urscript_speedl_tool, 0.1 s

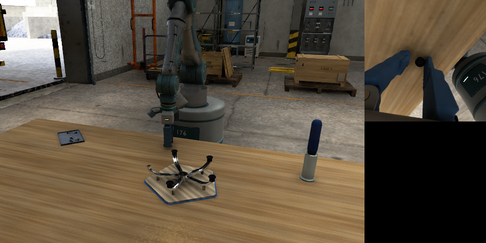R -51 491 1135, 1 100 8, 6 -8 99, 34. Base. Camera 1265, 0 34 94, 100 -1 0

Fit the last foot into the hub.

speedl(in_tool([0.002, -0.002, 0.010, 0.06, 0.08, 0.00]), a=5)
rq_move(158)
set_base([0.000, 0.000, 0.00])
